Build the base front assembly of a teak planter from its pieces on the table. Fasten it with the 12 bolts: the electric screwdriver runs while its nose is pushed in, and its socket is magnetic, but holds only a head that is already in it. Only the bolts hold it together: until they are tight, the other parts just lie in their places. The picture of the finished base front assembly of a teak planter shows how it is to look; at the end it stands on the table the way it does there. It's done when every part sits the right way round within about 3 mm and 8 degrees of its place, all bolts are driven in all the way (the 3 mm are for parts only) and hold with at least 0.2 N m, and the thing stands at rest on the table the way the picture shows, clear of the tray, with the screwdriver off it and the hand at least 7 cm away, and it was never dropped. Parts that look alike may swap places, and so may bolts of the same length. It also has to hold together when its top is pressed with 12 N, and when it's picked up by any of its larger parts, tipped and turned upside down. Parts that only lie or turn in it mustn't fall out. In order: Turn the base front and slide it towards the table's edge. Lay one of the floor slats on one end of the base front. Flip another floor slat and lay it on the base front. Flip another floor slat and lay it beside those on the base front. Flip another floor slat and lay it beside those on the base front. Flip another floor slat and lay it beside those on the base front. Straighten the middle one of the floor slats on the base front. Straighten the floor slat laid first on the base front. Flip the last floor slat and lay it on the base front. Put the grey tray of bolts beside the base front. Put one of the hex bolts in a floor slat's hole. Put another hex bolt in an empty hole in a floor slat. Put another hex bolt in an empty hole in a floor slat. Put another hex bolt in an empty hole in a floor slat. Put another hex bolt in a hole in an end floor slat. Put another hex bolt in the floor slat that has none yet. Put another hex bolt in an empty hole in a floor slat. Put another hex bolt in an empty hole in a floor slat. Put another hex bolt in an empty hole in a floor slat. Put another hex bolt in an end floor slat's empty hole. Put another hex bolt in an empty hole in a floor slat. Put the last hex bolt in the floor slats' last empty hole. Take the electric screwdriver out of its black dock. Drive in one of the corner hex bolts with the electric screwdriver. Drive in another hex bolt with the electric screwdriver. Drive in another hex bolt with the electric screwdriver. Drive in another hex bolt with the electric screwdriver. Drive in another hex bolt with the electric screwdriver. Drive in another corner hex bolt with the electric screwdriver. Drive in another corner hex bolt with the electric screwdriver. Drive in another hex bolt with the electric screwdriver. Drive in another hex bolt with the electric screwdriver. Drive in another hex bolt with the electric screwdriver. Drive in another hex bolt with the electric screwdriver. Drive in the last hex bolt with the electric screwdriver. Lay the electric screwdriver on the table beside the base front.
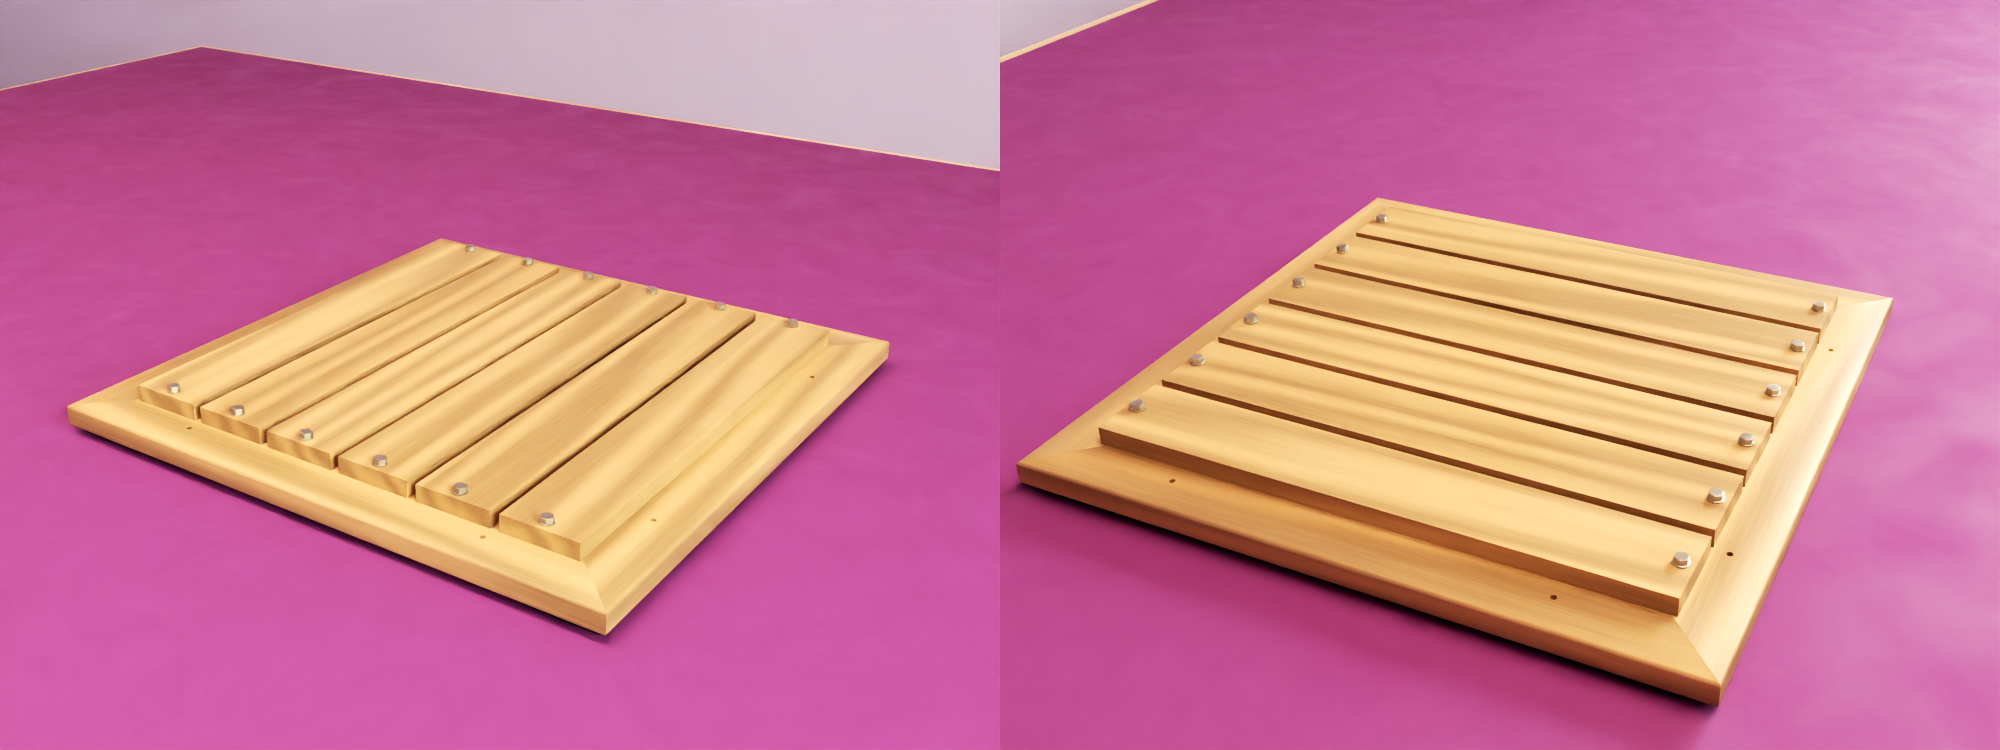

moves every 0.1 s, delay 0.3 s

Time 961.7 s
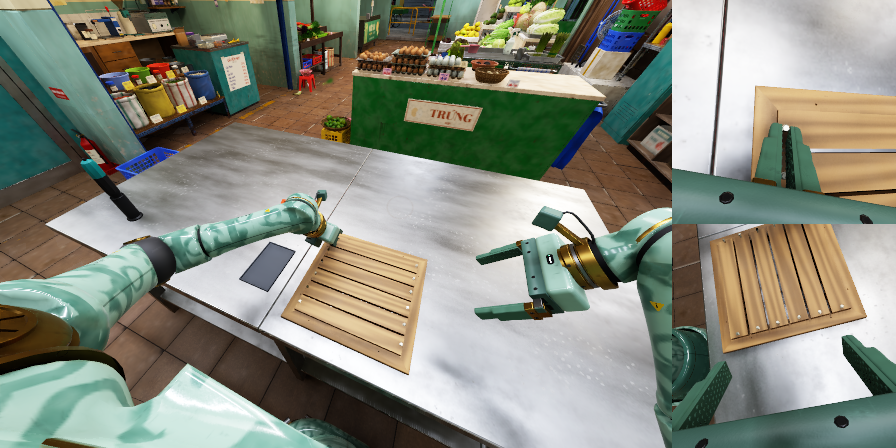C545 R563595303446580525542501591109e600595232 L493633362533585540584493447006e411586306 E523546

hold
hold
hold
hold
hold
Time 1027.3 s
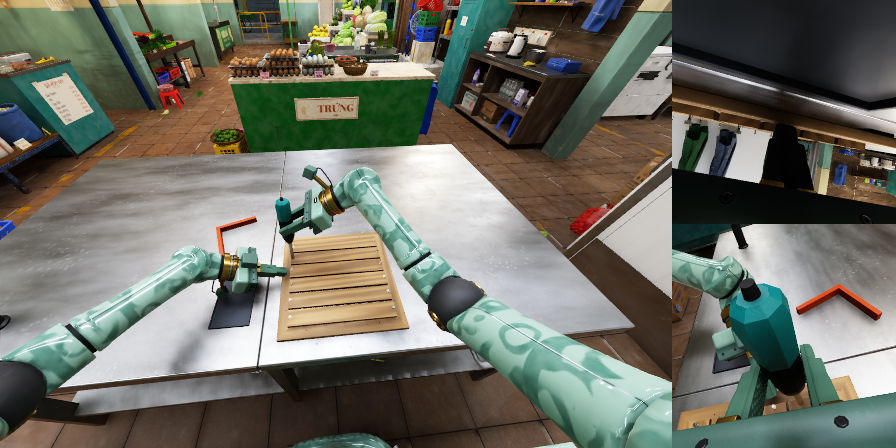C544 R462601347414551494493501600032e547592291 L461636333583551523474500596000e388589256 E494545

R501506500
hold
R501506500
R501507500
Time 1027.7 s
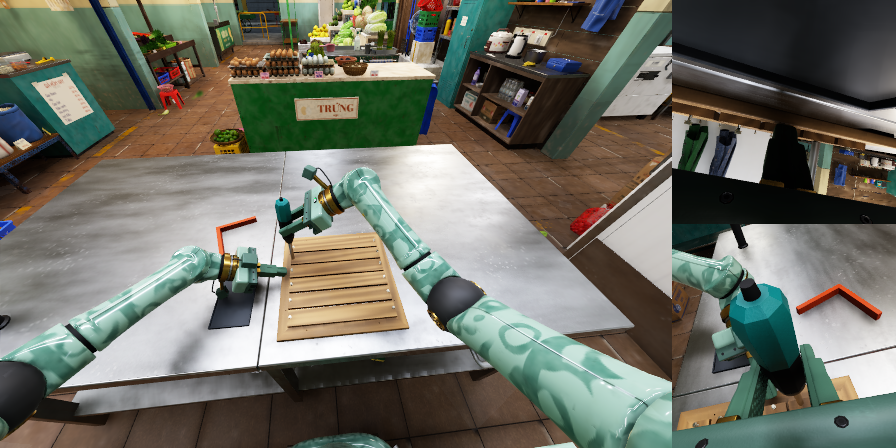C544 R461602347414551494493501600032e547592291 L461636333583551523474500596000e388589256 E494545

hold
hold
hold
hold
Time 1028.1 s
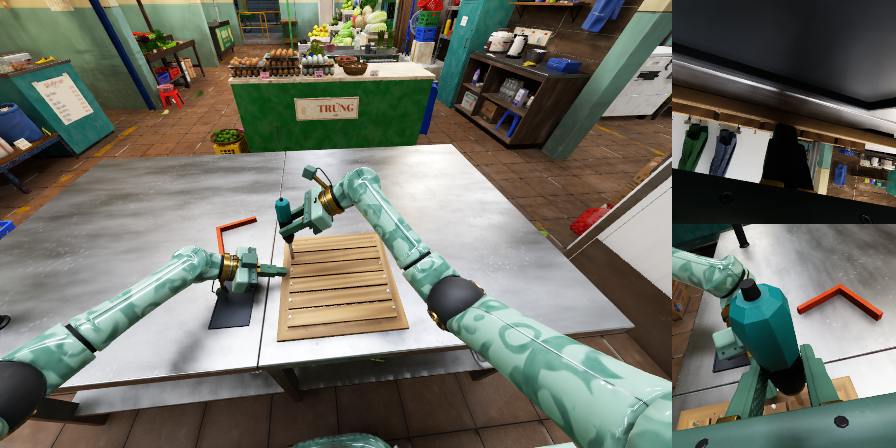C544 R462602347414551494493501600032e547592291 L461636333583551523474500596000e388589256 E494545

R501506500
hold
hold
hold
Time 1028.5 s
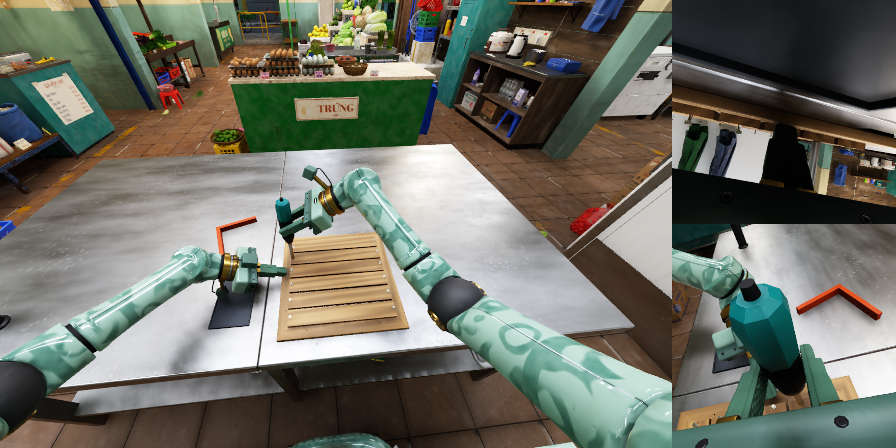C544 R462602347414551494493501600032e547592291 L461636333583551523474500596000e388589256 E494545

hold
Re530483516
hold
R503507501499501499500
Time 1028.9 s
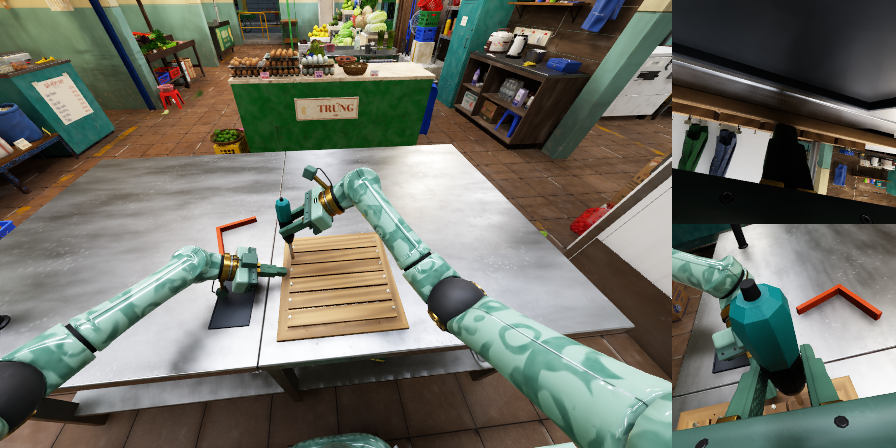C544 R462602347414551494493501600032e547592291 L461636333583551523474500596000e388589256 E494545

hold
R501502500
R502498500
R502492500
